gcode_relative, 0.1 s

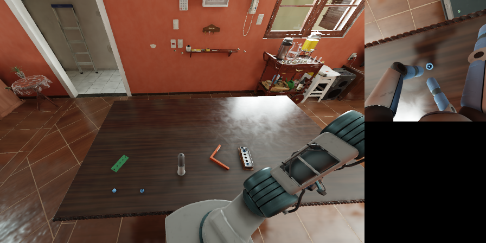R 200 -507 60, 1 -1 -100, 92 38 0, 17, tips 0 -18 158, 124 0 138, 0 18 157, -124 0 138. Base. Head -11 44. Camera 21 148 807, 70 -13 -70, -19 -98 0

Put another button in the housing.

G91 G1 X0.7 Y3.9 Z-7.0 A0.0 B0.0 C0.0 S17.4
